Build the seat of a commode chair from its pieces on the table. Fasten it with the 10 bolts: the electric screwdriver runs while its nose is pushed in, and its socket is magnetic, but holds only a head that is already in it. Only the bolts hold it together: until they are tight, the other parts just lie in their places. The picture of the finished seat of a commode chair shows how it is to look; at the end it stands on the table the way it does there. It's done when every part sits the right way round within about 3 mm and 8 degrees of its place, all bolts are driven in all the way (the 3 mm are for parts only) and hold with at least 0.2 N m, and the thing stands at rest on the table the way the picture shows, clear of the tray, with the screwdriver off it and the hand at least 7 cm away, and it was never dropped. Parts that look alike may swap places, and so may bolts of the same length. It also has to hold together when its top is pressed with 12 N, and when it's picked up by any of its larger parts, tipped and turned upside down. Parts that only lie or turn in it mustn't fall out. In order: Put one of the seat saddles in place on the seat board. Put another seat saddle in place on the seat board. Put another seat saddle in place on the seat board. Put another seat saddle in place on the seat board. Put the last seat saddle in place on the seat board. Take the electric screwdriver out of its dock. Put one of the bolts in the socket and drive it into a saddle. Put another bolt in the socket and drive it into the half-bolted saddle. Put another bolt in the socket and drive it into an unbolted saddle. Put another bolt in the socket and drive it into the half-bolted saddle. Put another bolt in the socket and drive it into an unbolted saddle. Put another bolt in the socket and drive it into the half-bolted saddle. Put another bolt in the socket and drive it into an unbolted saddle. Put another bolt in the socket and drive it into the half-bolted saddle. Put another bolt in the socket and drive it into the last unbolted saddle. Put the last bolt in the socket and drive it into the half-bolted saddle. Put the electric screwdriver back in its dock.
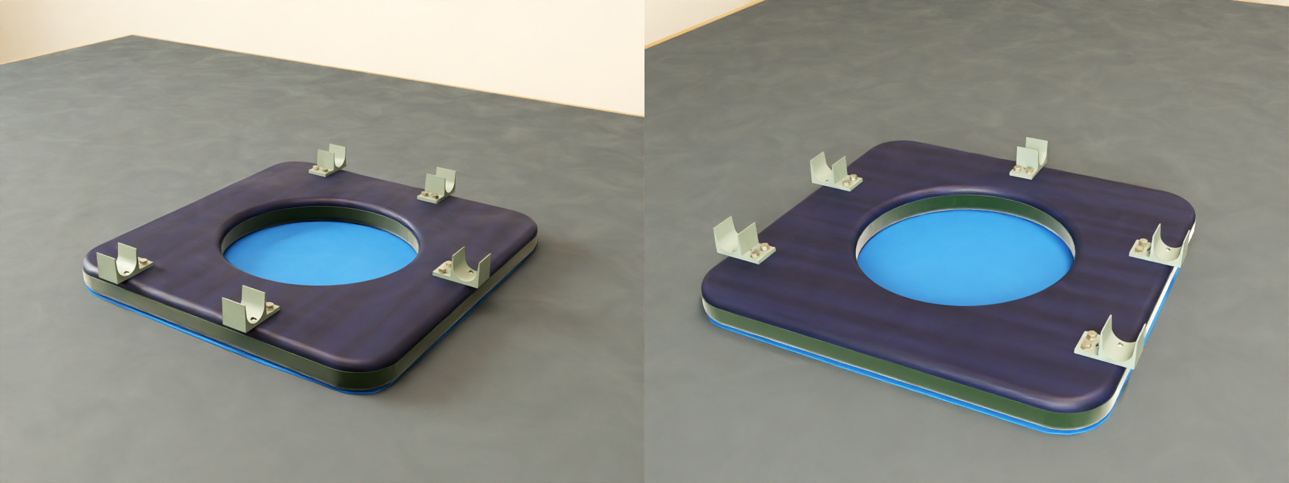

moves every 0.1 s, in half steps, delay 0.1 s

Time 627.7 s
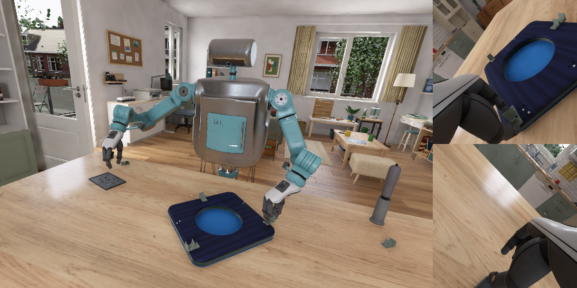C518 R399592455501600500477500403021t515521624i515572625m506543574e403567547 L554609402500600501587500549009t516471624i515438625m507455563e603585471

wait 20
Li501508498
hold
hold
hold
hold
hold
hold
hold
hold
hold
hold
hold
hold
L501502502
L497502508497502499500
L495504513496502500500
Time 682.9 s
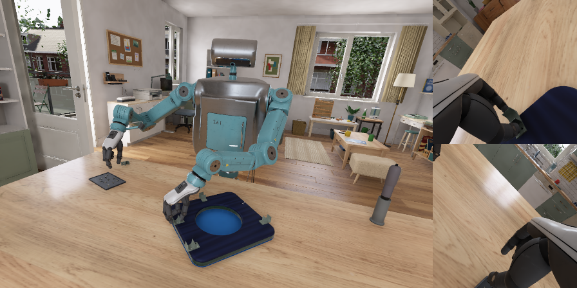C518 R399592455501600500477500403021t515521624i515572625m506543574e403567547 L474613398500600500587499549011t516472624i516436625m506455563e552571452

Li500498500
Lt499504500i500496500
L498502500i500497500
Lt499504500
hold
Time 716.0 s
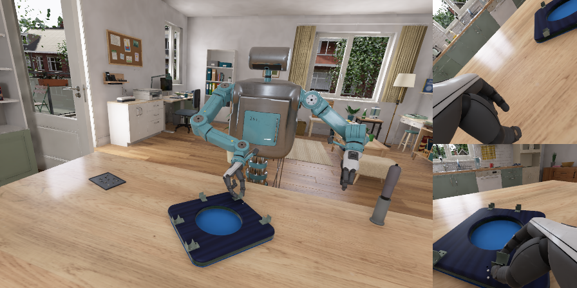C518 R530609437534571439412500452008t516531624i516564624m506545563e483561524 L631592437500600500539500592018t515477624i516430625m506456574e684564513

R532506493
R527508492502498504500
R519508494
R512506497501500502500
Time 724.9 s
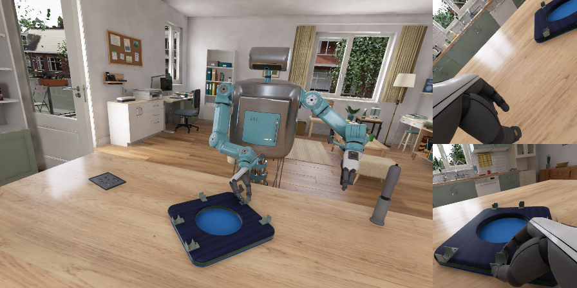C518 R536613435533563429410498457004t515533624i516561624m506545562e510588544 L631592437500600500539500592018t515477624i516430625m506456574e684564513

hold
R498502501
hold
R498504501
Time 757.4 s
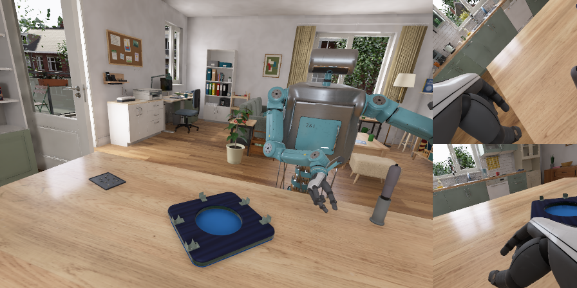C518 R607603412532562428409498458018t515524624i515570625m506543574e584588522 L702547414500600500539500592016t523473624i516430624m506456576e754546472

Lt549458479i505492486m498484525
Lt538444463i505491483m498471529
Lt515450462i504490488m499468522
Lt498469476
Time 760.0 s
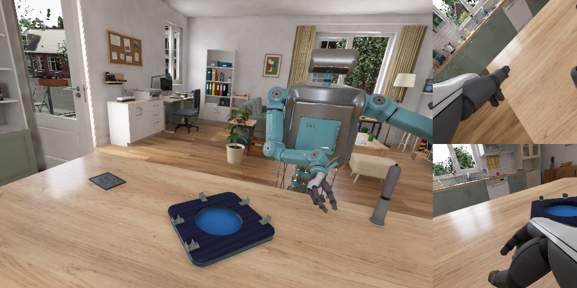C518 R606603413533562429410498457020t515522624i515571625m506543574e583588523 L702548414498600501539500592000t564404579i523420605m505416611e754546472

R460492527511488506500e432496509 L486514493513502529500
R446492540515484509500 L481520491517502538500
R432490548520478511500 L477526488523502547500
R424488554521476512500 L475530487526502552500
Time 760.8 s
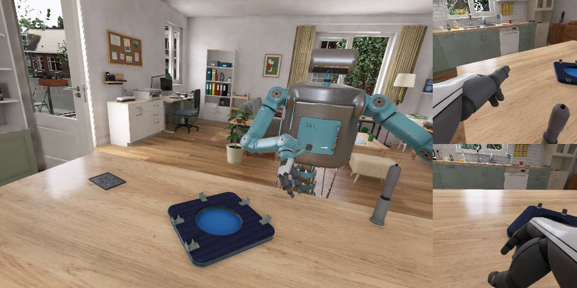C518 R578599433538583458427499432021t515522624i515572625m506543574e549582534 L690558410438572531543498590000t564404579i523420605m505416611e745563475

R418488552519476518500 L473536488526502554500
R420490551517474519500 L471536489528502553500
R421490553517474519500 L468536488528502553500
R421488553515476519500e432440544 L466536489527500551500
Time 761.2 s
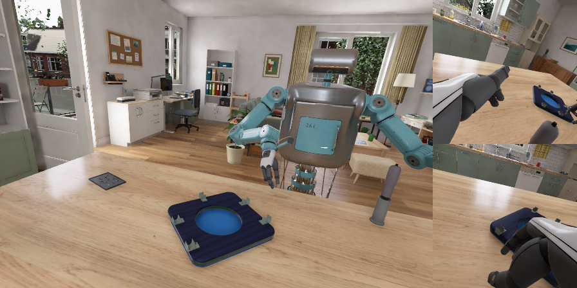C518 R559597446531592478442500418021t515522624i515572625m506543574e533572543 L682564408415530545546497589000t564404579i523420605m505416611e735573476

R421488553515476519500 L464534494525500546500
R421488553514476520500 L463528501521500537500
R423488552514476520500 L463518506514500527500
R425492553512476523500 L467510508509500516500
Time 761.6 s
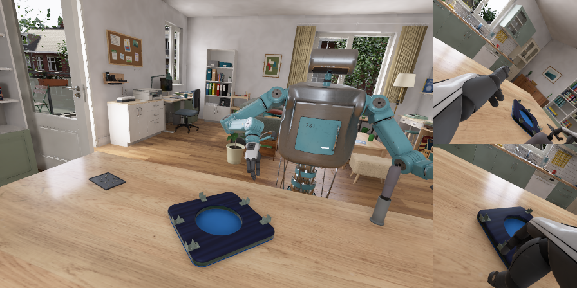C518 R542594458519598491458500409021t515522624i515572625m506543574e521559553 L675568408412502547547497588000t564404579i523420605m505416611e725579477

R425492553511476524500 L475504509
R430490554510476522500 L484500507501500502500
R438490548508478518500
R449494538507482515500
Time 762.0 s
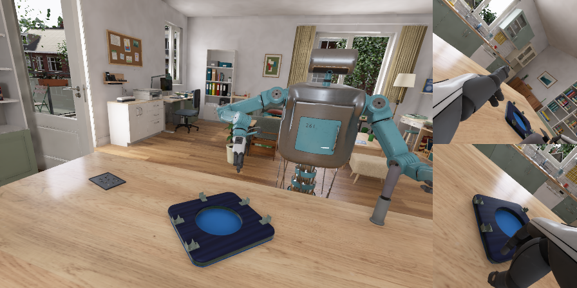C518 R527593469505600499473501404021t515522624i515572625m506543574e515546564 L672568410412500547547497588000t564404579i523420605m505416611e723581479

R464496527503488512500
R479498516501494508500
hold
R498500501
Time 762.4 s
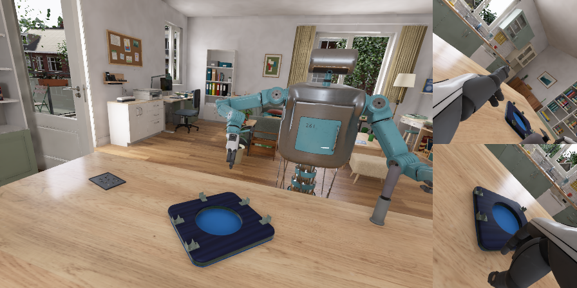C518 R523592472500600501477501403021t515522624i515572625m506543574e514540567 L672568410412500547547497588000t564404579i523420605m505416611e723581479

R500500500
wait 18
L501500502
L494500507
L486500513
L475500522
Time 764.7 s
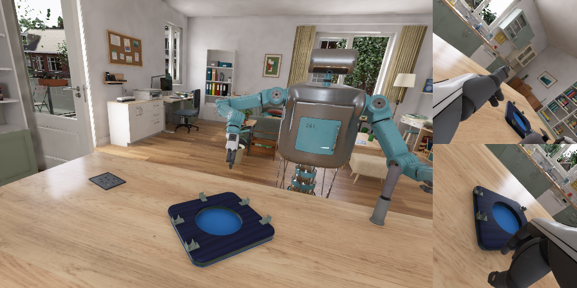C518 R523592472500600501477501403021t515522624i515572625m506543574e514540567 L671568411412500547547497588000t564404579i523420605m505416611e723582480

L466502533
L465502540
L467500543
L470500544
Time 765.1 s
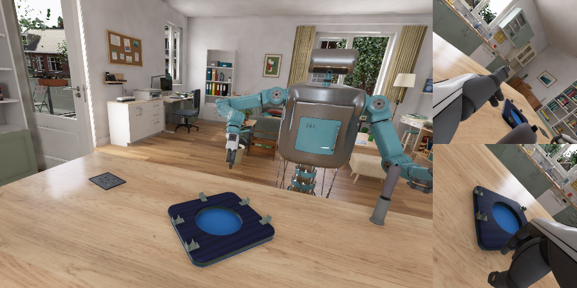C518 R523592472500600501477501403021t515522624i515572625m506543574e514540567 L664569417411500546546497588000t564404579i523420605m505416611e721587487

L472500545
L479500540
L483500536
L488500532e492510526
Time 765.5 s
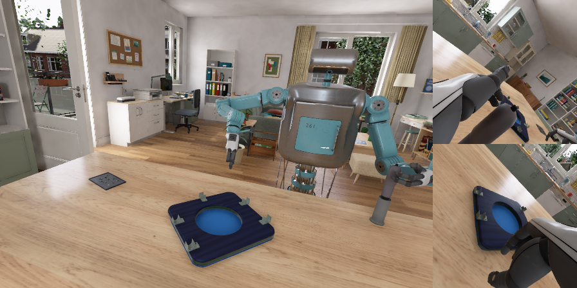C518 R523592472500600501477501403021t515522624i515572625m506543574e514540567 L659569426411500546546497589000t564404579i523420605m505416611e720590495

L491500528
L492500526
L494500520
L495500513
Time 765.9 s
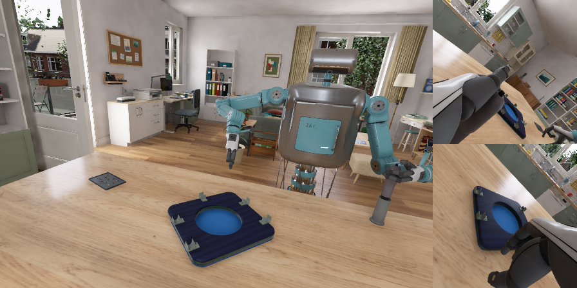C518 R523592472500600501477501403021t515522624i515572625m506543574e514540567 L657569432411500546546497589000t564404579i523420605m505416611e719592500

L497498508i500506497m500507497
Li500513493m500515492
L498500501502502499500i500512493m500514492
Li500511492m500513491
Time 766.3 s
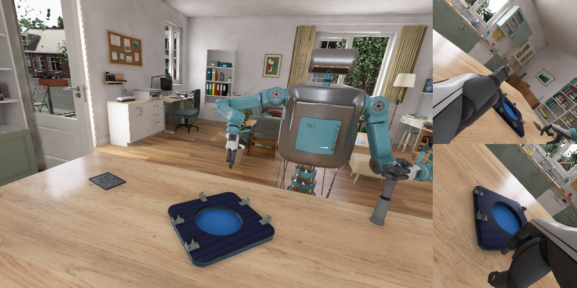C518 R523592472500600501477501403021t515522624i515572625m506543574e514540567 L656568434412500547547496588000t564404579i523431599m505429604e719592500

Li500510491m500511490
Li500504497m500510489
Li500497503m500508489
Lm501506489
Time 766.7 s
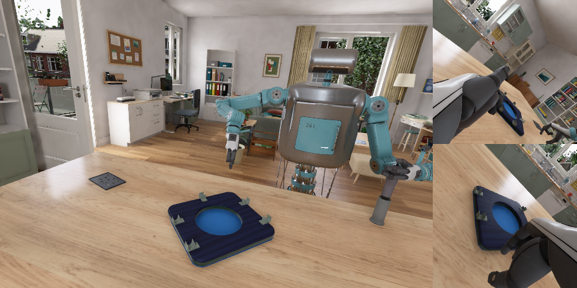C518 R523592472500600501477501403021t515522624i515572625m506543574e514540567 L656568434412500547547496588000t564404579i523438593m504441592e719592500

Li500502498m501501499
L502500499t498499500i500503497m500501498
Lt497498500i499504496m500502497
Lt495498499i499504495m500503495
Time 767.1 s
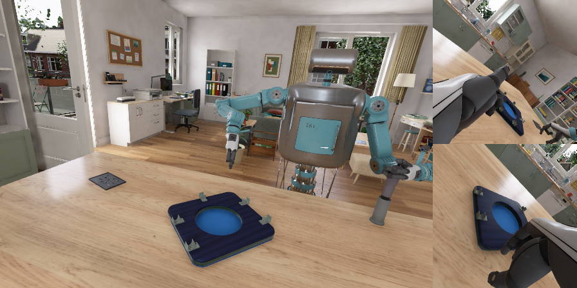C518 R523592472500600501477501403021t515522624i515572625m506543574e514540567 L656568434412500548547496588000t563404579i523438593m505444588e719592500

Li500505495m500503495
Li500504495m500503495
Lt498499500i500503496m500503495
Li500503496
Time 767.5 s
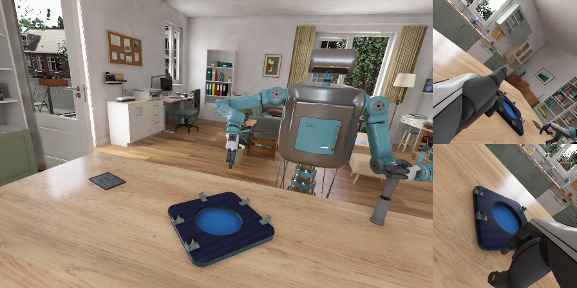C518 R523592472500600501477501403021t515522624i515572625m506543574e514540567 L656568434412500548548496588000t559402579i522443587m505447586e719592500

Li500503496m500502495
Lt501501500i500503496m500502495
Lt504502501i500503496m500502495
Lt505503501i500503495m500502495
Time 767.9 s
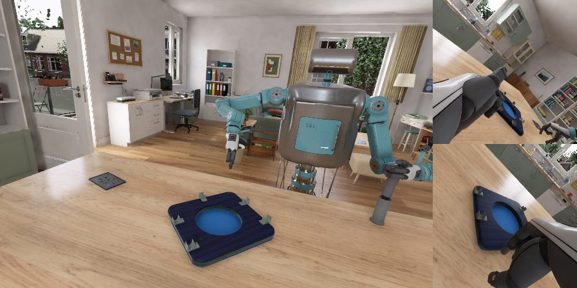C518 R523592472500600501477501403021t515522624i515572625m506543574e514540567 L656568434412500548548496588000t560402579i522446584m505449584e719592500

Lm500502495
Li500502495m500502495
Li500502495m500502495
Li500502495m500502495
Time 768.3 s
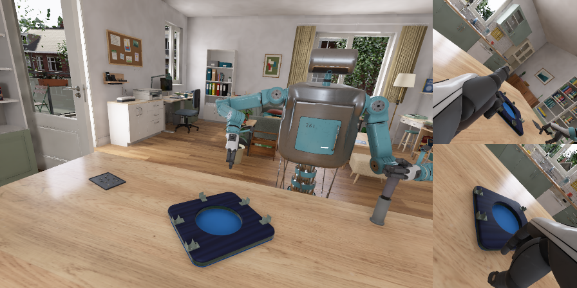C518 R523592472500600501477501403021t515522624i515572625m506543574e514540567 L656568434412500548548496588000t564405580i522448583m505450583e719592500

Li500502495m500502495
Li500502495m500502495
Li500502495m500502495
Li500502495m500502494
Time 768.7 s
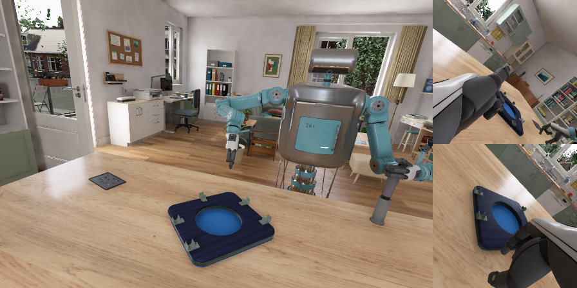C518 R523592472500600501477501403021t515522624i515572625m506543574e514540567 L656568434412500548548496588000t564405580i522450582m505452582e719592500

Li500502495
hold
Li500502495m500502494
hold
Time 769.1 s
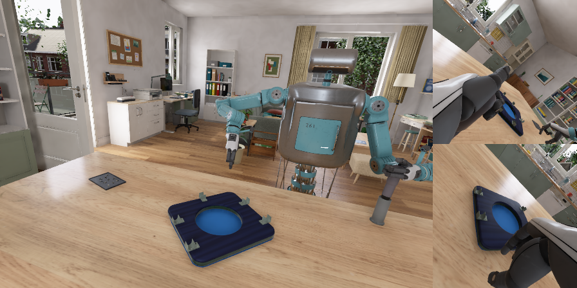C518 R523592472500600501477501403021t515522624i515572625m506543574e514540567 L656568434412499548548496588000t565405580i522451582m505453582e719592500

hold
Li500502495
hold
hold
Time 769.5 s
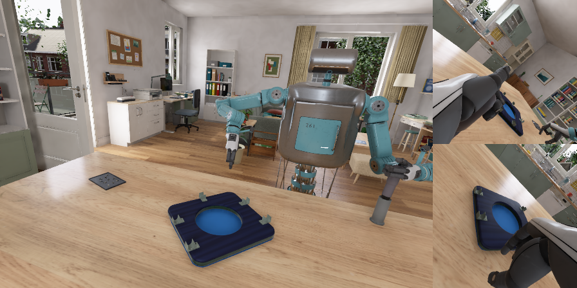C518 R523592472500600501477501403021t515522624i515572625m506543574e514540567 L656568434412499548548496588000t565405580i522452582m505454581e719592500

Li500502494m500501494
hold
hold
Lm500501494
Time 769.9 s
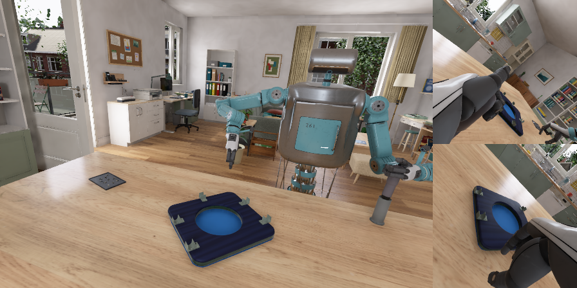C518 R523592472500600501477501403021t515522624i515572625m506543574e514540567 L656568434412499548548496588000t565405580i522453581m505454581e719592500

hold
hold
Lm500501494
hold
hold
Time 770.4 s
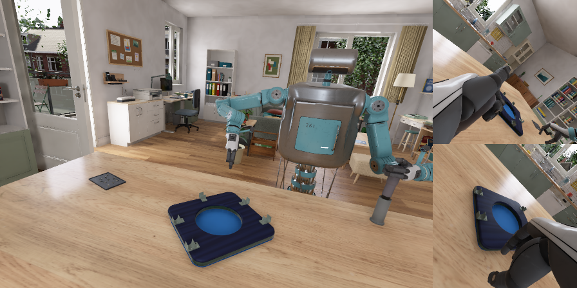C518 R523592472500600501477501403021t515522624i515572625m506543574e514540567 L656568434412499548548496588000t565405580i522453581m505455580e719592500

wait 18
L504498500
L504492500
L504482500m500501494
L504472500i500501494
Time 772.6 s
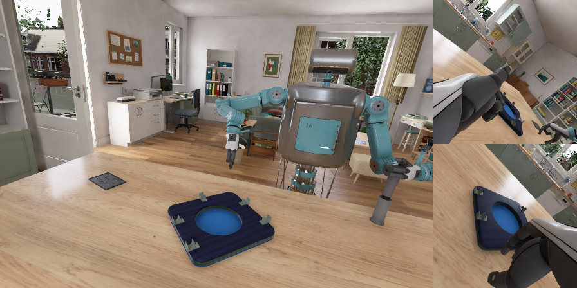C518 R523592472500600501477501403021t515522624i515572625m506543574e514540567 L656567434412499548548496588000t565405580i522453581m505455580e719592500

L504456500
L502442499i500501494m500501494
L502428499i500501494
L502418499m500501494
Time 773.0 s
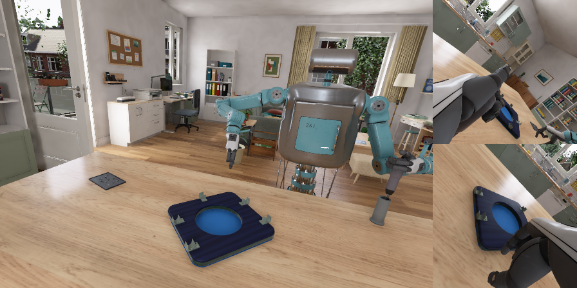C518 R523592472500600501477501403021t515522624i515572625m506543574e514540567 L657555434412499548547496588000t565405580i522455580m505457579e722590495

L502412499i501501494m501501494
L500408500m501501493
L496406502498504501500i500501494e501472443
L490404502499508503500i500501494m500500493
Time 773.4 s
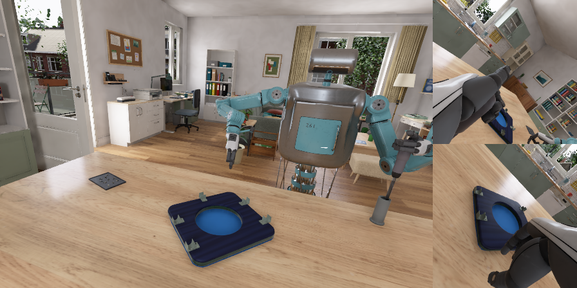C518 R523592472500600501477501403021t515522624i515572625m506543574e514540567 L657539434412499548548496588000t565405580i522456579m505459578e724585485

L478412505499512503500i500501494m500500493
L464422507499514503500
L445442514500514504500i500501493m500500493
L428464519500510504500m500500493
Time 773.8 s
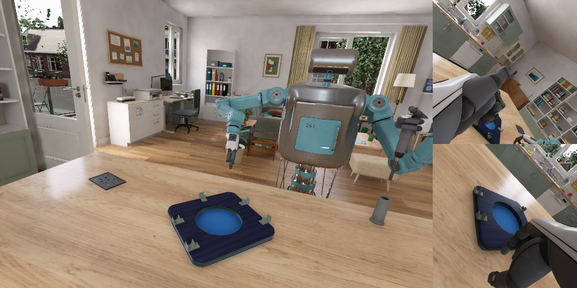C518 R523592472500600501477501403021t515522624i515572625m506543574e514540567 L651521435417497555556498583000t565405580i522457578m505460576e720578473

L412482524499508503500
L402492526498506501500i500500493m501499493
L399498528498504501500m501499492e436504494
L401500529499504503500
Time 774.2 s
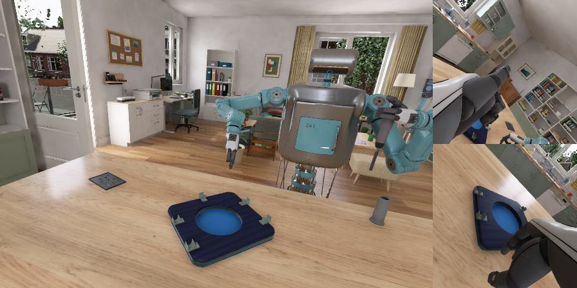C518 R523592472500600501477501403021t515522624i515572625m506543574e514540567 L632518440421496561561499579000t565405580i521459577m505462575e708577470

L399500530499504503500i501500493e445500494
L397502529500504500500m500499492e460490485
L398500531500506500500e472480477
L400496532498506501500i500500493e480468470
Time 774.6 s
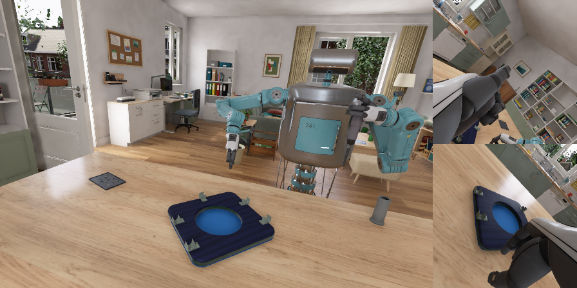C518 R523592472500600501477501403021t515522624i515572625m506543574e514540567 L608518448424495565565499576000t565405580i522460576m505463574e698576467

L412482529499506503500e481456463
L427468522499508503500i500500493m501499492e478448457
L447450513499512503500e479438453
L462440508500514504500e483430453
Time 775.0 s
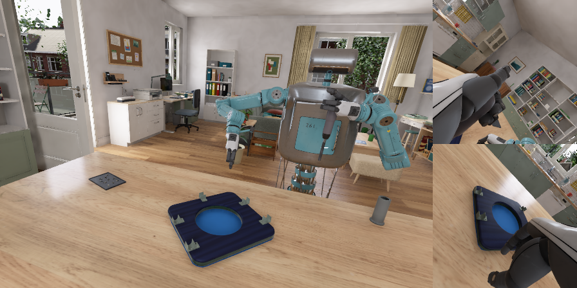C518 R523592472500600501477501403021t515522624i515572625m506543574e514540567 L593513453428494569569501572000t565405580i521461576m505464573e693565458

L477444504500510504500i500500493m500498492e490440463
L489460500501506502500
L495478498500504500500t499499500i501499493e497478488
Li501499492m501498492
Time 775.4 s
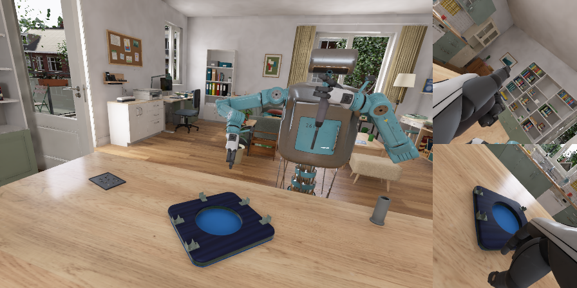C518 R523592472500600501477501403021t515522624i515572625m506543574e514540567 L589503454434491574575503567000t565405580i521462575m504465572e691556453

hold
hold
Lm500498492
Li500499492
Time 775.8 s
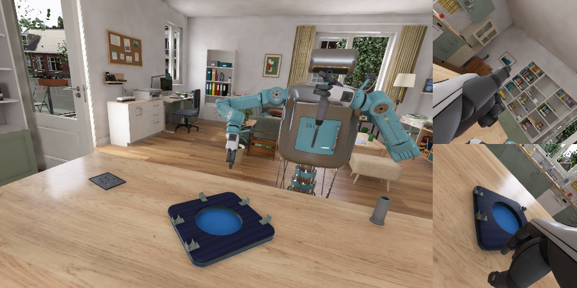C518 R523592472500600501477501403021t515522624i515572625m506543574e514540567 L589503454434491574575503567000t566406580i522462575m505466571e691556453

hold
Lm501498492
hold
Lm501497492
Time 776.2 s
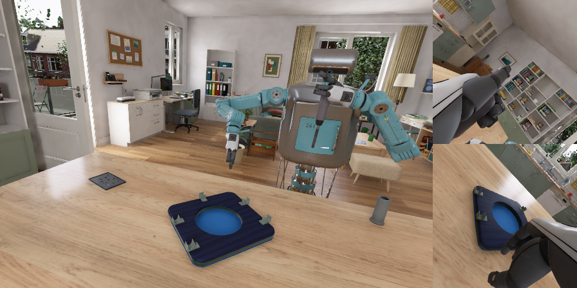C518 R523592472500600501477501403021t515522624i515572625m506543574e514540567 L589503454434491574575503567000t566406580i521463574m505467570e691556453

Lm501497492
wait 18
Li500499494m500498493
Li500499495m500498494
hold
Lm501498495
hold
hold
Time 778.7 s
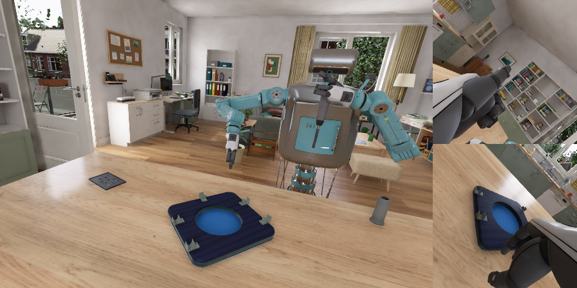C518 R523592472500600501477501403021t515522624i515572625m506543574e514540567 L589503454434491574575503567000t566405580i521463574m505467571e691556453

Li501498495
hold
hold
Li500499495
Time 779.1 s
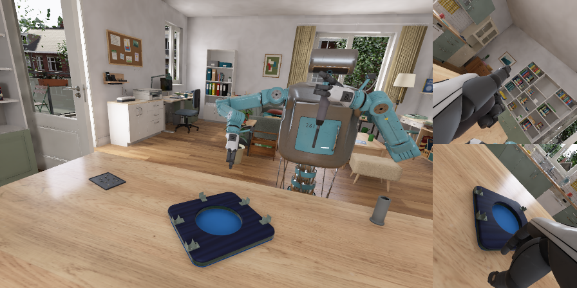C518 R523592472500600501477501403021t515522624i515572625m506543574e514540567 L589503454434491574575503567000t566405580i522463575m505467571e691556453

B502496500
B504490500
B507483500
B511476500
B514470500
